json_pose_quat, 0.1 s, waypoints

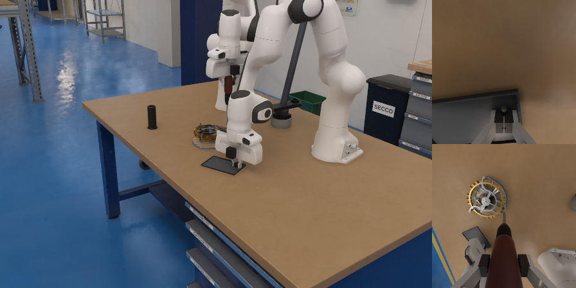R 343 26 266, 0 0 -100, -100 0 0, 35. L 455 252 15, 0 -1 -100, -27 96 -1, 2. Camera 1313 1358 713, -52 -76 -40, -83 56 2
{"right": {"position": [0.343, 0.026, 0.266], "rotation": [0.001, -0.707, 0.707, 0.002], "gripper": 0.035}, "left": {"position": [0.455, 0.252, 0.015], "rotation": [0.003, 0.135, -0.991, 0.005], "gripper": 0.002}}

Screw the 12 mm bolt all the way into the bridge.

{"right": {"position": [0.342, 0.023, 0.261], "rotation": [0.001, -0.712, 0.703, 0.000], "gripper": 0.025}, "left": {"rotation": [-0.001, 0.135, -0.991, 0.002], "gripper": 0.000}}
